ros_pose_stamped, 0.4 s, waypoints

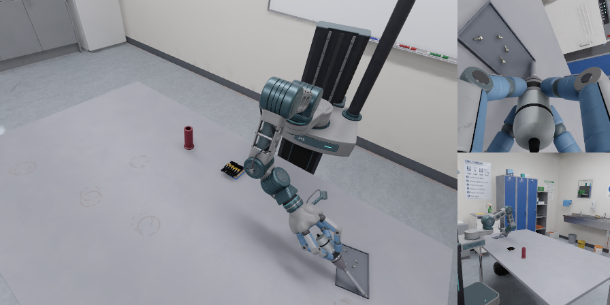R 613 168 77, 32 84 -45, 93 -18 32, 29, tips 0 -24 155, 24 0 155, 0 24 155, -24 0 155. Base. Camera 1090 -16 785, -70 -24 -67, -39 92 7
pose: {position: {x: 0.6128, y: 0.1679, z: 0.0769}, orientation: {x: -0.599, y: -0.605, z: -0.479, w: 0.213}}
gripper: {position: 0.0289}
thumb: {thumb_x: 0.0000, thumb_y: -0.0243, thumb_z: 0.1549}
index: {index_x: 0.0239, index_y: 0.0000, index_z: 0.1550}
middle: {middle_x: 0.0000, middle_y: 0.0236, middle_z: 0.1545}
ring: {ring_x: -0.0237, ring_y: 0.0000, ring_z: 0.1547}
base: {forward: 0.0000, left: 0.0000, turn_left: 0.000}

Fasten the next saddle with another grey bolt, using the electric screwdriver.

pose: {position: {x: 0.6141, y: 0.1701, z: 0.0763}, orientation: {x: -0.599, y: -0.604, z: -0.480, w: 0.213}}
gripper: {position: 0.0139}
thumb: {thumb_x: 0.0000, thumb_y: -0.0046, thumb_z: 0.1441}
index: {index_x: -0.0101, index_y: 0.0030, index_z: 0.1329}
middle: {middle_x: 0.0000, middle_y: -0.0094, middle_z: 0.1335}
ring: {ring_x: 0.0104, ring_y: 0.0030, ring_z: 0.1321}
